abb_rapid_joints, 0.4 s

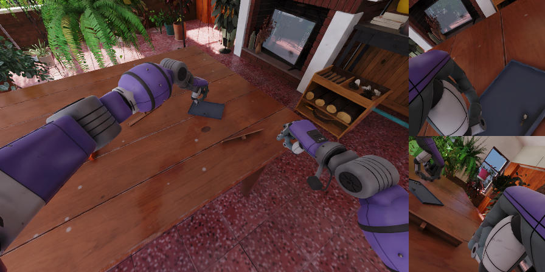R joints 40 42 -20 117 38 -35 6, 551 -148 77, 48 27 -84, 73 42 54, 0, tips 21 44 81, 17 48 125, 7 44 75, -10 40 66. L joints 94 24 -58 50 61 -47 -5, 732 157 33, 8 -3 -100, -91 40 -9, 0, tips 18 -40 105, 19 -53 107, 7 -45 63, -10 -43 56. Torso joints 360. Base. Head 13 50. Camera 181 17 475, 63 14 -77, 22 -97 0
T_ROB_R: MoveAbsJ [39.8,41.9,-19.9,116.6,38.5,-34.8,5.6], vmax, fine, tool0;
T_ROB_R: g_MoveTo 0.0;
T_ROB_R: Set_thumb [20.7,44.2,80.6];
T_ROB_R: Set_index [17.2,47.8,124.5];
T_ROB_R: Set_middle [6.6,43.6,74.5];
T_ROB_R: Set_ring [-9.9,39.9,65.7];
T_ROB_L: MoveAbsJ [94.2,23.6,-58.4,50.5,61.4,-46.7,-4.5], vmax, fine, tool0;
T_ROB_L: g_MoveTo 0.0;
T_ROB_L: Set_thumb [17.7,-40.3,105.2];
T_ROB_L: Set_index [19.1,-53.1,107.2];
T_ROB_L: Set_middle [6.8,-45.2,62.6];
T_ROB_L: Set_ring [-10.1,-42.7,55.9];
Set_torso [360.1];
Set_base [0.0,0.0,0.0];
Set_head [12.9,50.1];

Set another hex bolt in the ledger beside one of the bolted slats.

T_ROB_R: Set_thumb [20.7,44.4,80.7];
T_ROB_R: Set_index [17.2,47.5,124.6];
T_ROB_R: Set_middle [6.6,43.7,73.7];
T_ROB_L: MoveAbsJ [93.0,25.9,-59.5,66.1,58.7,-53.2,1.5], vmax, fine, tool0;
T_ROB_L: Set_thumb [18.1,-43.7,103.4];
T_ROB_L: Set_index [20.0,-49.2,105.2];
T_ROB_L: Set_middle [6.8,-45.1,63.1];
T_ROB_L: Set_ring [-10.1,-42.5,56.7];
Set_base [-0.1,0.1,0.0];
Set_head [12.8,50.1];
